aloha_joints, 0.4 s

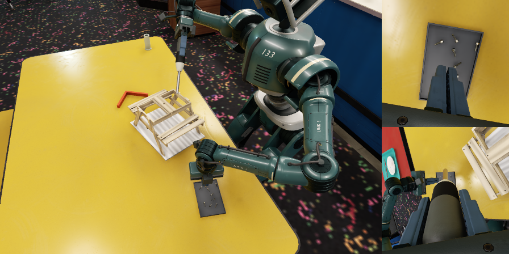R joints 85 63 -50 130 104 -74 81, 376 -128 397, 35 61 -71, -3 -75 -66, 36. L joints 74 57 -89 104 86 -78 -59, 427 248 87, -6 -11 -99, -96 27 3, 2. Torso joints 383. Base. Camera 667 712 885, -26 -66 -70, -93 37 0
[1.291, 0.995, -1.553, 1.820, 1.500, -1.358, -1.025, 0.01, 1.480, 1.098, -0.870, 2.270, 1.818, -1.295, 1.411, 0.32, 0.383, 0.000, 0.000, 0.000]

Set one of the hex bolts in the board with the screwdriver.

[1.338, 1.014, -1.521, 1.794, 1.639, -1.404, -0.555, 0.00, 1.484, 1.098, -0.867, 2.269, 1.822, -1.297, 1.412, 0.00, 0.382, 0.000, 0.000, 0.000]
